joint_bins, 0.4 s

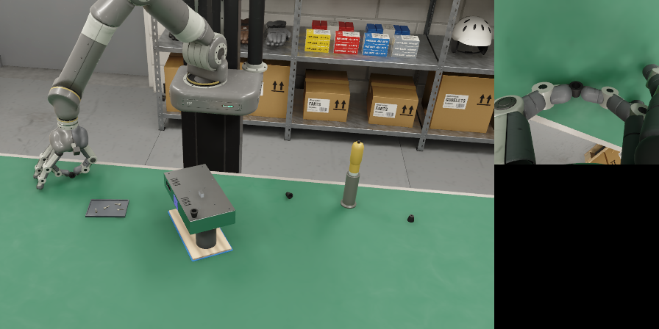R joints 26 39 -28 118 33 31 -34, 372 -378 11, 5 -8 -100, 53 -84 9, 11, tips 0 -18 158, 30 99 174, 0 16 160, -30 100 174. Torso joints 705. Base. Camera 1731 296 1031, -82 -7 -56, -11 99 3

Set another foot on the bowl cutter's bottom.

106 115 117 135 111 142 141 0 128 128 128 128 129 128 128 128 128 128 129 127 128 128 128 128
